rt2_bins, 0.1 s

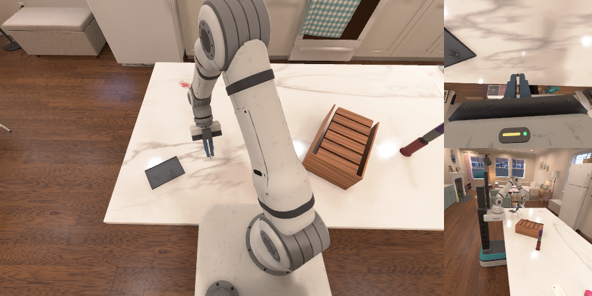R 382 198 100, -54 -14 -83, 24 -97 0, 6. Base. Head 0 58. Camera -7 150 759, 53 0 -85, 0 -100 0

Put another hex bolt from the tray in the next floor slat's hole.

0 128 111 132 130 121 129 255 128 128 128 128 128
